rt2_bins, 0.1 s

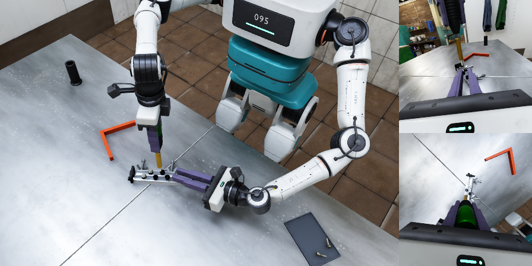R 588 -48 977, 0 0 -100, -85 -53 0, 36. L 569 9 837, 17 -97 -20, -99 -17 0, 16. Base. Camera 1000 405 1723, -52 -38 -76, -60 80 1

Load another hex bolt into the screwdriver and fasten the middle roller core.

0 130 123 120 128 128 128 255 126 126 127 138 130 128 248 128 128 128
